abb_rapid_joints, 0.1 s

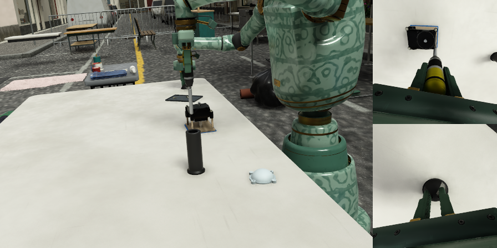R joints 22 54 -2 81 93 -117 -9, 435 -549 24, 0 0 -100, -67 74 0, 18. L joints 117 34 -106 99 131 -98 82, 514 155 224, 3 0 -100, 18 98 1, 31. Torso joints 274. Base. Camera 680 1366 428, -11 -95 -31, -99 14 -8
T_ROB_R: MoveAbsJ [22.5,54.5,-1.8,81.2,93.2,-117.5,-8.9], vmax, fine, tool0;
T_ROB_R: g_MoveTo 18.2;
T_ROB_L: MoveAbsJ [117.1,34.3,-105.5,98.9,131.4,-97.9,81.9], vmax, fine, tool0;
T_ROB_L: g_MoveTo 30.7;
Set_torso [273.7];
Set_base [0.0,0.0,0.0];

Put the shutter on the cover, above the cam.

T_ROB_R: MoveAbsJ [22.7,55.4,-1.9,82.0,94.7,-118.5,-7.8], vmax, fine, tool0;
T_ROB_R: g_MoveTo 14.7;
T_ROB_L: MoveAbsJ [117.3,34.6,-105.3,99.0,131.6,-97.8,81.7], vmax, fine, tool0;
T_ROB_L: g_MoveTo 21.2;
